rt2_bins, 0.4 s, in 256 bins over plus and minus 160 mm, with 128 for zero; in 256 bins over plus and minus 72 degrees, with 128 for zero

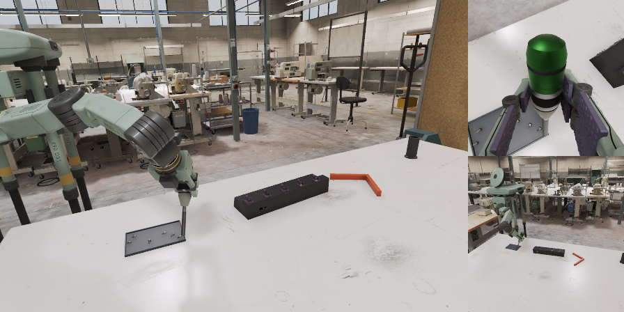R 620 525 120, -56 30 -77, 47 88 0, 37. Base. Camera 1260 424 429, -88 34 -34, 37 93 -6

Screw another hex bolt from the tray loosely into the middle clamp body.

0 126 122 124 129 129 135 212 128 128 128
